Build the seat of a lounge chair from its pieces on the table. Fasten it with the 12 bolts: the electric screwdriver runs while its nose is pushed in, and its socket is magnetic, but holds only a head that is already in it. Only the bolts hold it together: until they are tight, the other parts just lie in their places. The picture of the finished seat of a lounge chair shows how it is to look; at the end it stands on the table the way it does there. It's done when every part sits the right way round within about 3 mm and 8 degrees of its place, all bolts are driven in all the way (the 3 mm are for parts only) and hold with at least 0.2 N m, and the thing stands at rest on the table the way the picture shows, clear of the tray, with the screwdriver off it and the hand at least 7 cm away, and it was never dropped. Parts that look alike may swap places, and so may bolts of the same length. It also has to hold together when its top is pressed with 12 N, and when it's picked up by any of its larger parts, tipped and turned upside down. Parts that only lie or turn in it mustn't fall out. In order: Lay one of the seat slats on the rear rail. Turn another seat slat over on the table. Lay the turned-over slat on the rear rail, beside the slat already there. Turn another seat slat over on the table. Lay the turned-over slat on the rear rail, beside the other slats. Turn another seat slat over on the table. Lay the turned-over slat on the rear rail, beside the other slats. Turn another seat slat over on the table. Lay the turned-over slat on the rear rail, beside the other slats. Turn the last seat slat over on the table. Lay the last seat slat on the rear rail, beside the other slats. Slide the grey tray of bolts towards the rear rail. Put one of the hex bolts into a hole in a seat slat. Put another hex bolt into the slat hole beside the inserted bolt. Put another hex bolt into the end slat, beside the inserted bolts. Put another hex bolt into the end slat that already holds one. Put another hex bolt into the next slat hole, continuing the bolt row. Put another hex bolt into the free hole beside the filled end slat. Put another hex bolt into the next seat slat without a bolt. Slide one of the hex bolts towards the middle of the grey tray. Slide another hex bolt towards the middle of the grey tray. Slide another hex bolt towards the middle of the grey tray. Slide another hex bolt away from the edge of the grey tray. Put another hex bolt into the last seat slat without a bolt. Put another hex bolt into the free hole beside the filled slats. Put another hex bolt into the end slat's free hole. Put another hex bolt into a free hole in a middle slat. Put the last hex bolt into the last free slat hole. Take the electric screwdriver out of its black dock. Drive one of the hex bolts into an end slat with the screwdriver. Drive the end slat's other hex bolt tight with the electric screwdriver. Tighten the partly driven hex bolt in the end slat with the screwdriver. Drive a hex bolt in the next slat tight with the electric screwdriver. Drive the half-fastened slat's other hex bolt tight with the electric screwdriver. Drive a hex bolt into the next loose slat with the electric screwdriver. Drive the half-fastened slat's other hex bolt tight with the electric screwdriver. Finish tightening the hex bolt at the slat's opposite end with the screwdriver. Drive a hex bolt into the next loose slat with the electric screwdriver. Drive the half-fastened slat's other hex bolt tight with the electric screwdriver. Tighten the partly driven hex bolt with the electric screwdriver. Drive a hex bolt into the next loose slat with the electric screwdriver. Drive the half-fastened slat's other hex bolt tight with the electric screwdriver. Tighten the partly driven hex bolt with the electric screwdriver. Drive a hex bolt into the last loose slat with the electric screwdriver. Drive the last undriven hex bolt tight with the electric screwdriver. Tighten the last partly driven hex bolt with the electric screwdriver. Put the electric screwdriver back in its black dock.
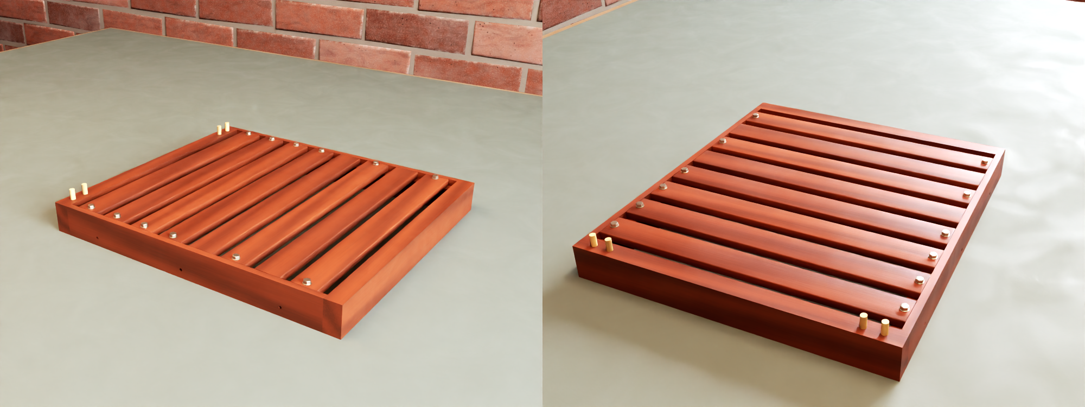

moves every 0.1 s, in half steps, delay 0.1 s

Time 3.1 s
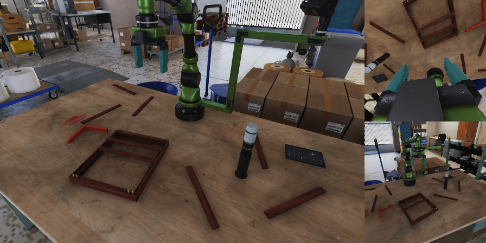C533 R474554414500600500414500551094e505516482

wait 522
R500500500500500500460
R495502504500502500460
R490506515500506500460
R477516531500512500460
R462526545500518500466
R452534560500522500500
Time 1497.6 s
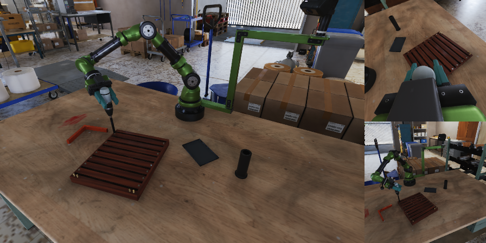C533 R427597430558556441428500430041e462533486

hold
hold
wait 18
R498500499
hold
R501502498
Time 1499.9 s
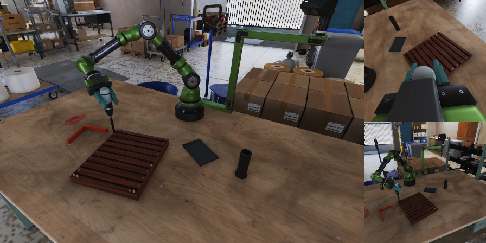C533 R427597430558556441428500430041e462533486

hold
R502504501
R502506501
R501506498
hold
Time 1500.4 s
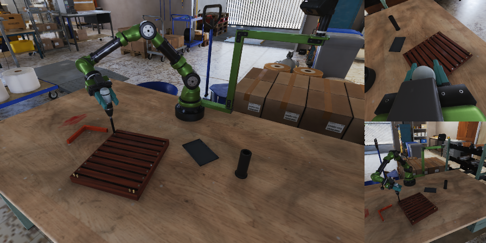C533 R427597430558556441428500430041e462533486

hold
hold
R502506501
hold
hold
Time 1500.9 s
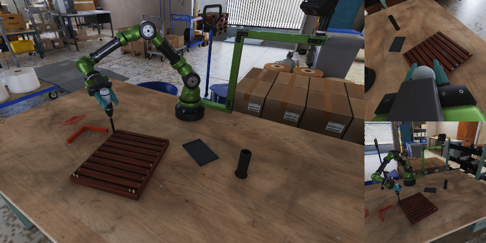C533 R427598430558557441428500430041e462533486

hold
R501506498
hold
hold
R502506501
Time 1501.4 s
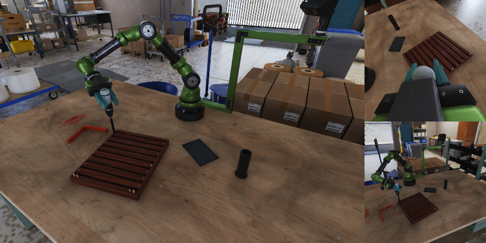C533 R427598430558557441428500430041e462533486

hold
hold
hold
hold
R500504500
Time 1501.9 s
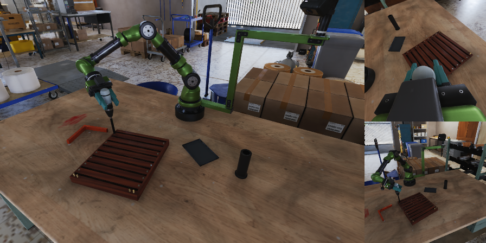C533 R427598430557557441428500430041e462533486

hold
R500502500
R497500501
R497500501
R500500500
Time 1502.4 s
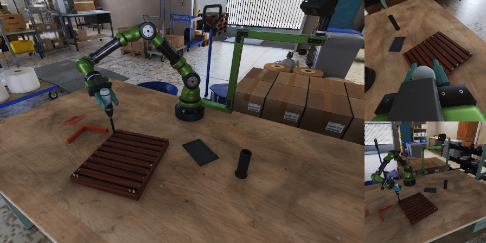C533 R427598430558556441428500430041e461534486

R500498500
R499498502
hold
hold
hold
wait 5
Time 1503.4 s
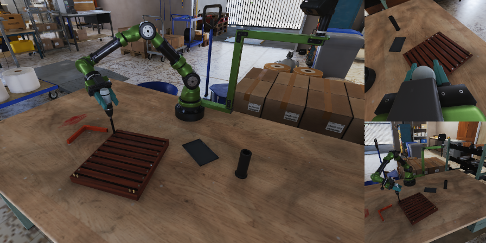C533 R427598430558556441428500430041e461534486

hold
hold
R500500500
hold
R501502498
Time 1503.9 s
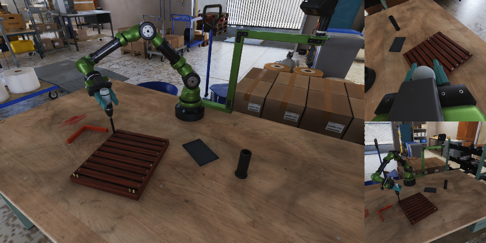C533 R427598430558556441428500430041e461534486

R503504499
R503506499
R500506500500500500500
R500506500
hold
R500506500
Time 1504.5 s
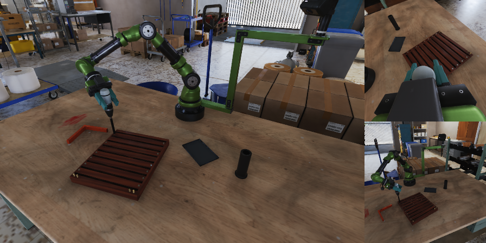C533 R427598430558556441428500430041e462533486

hold
R502506501
R502508501
hold
R501508498
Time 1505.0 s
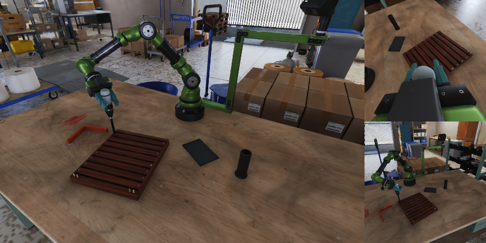C533 R427598430557557441428500430041e462533486

hold
hold
hold
Re494504511
R500506500
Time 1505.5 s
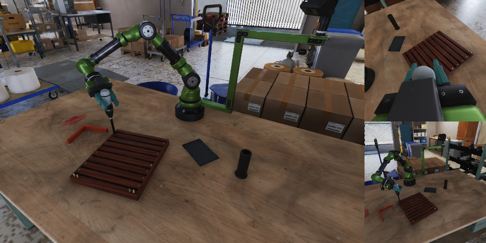C533 R427599430557557441428500430041e462534486

hold
hold
R500508500
hold
hold
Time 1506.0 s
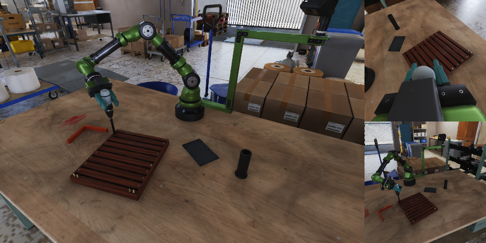C533 R427599430558557441428500430041e461534487

hold
hold
hold
hold
hold
